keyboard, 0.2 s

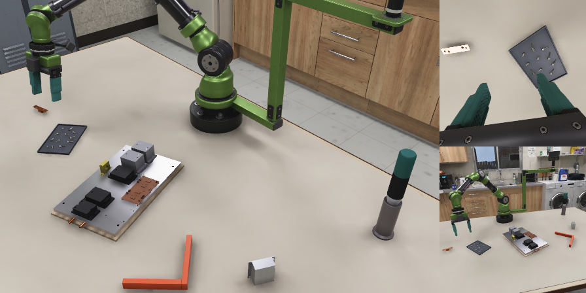R -522 633 1137, -10 98 -16, 86 0 -51, 74. Camera 757, 0 59 81, 100 0 0

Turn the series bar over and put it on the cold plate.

> a24 f5 w39 k1 j1 z5
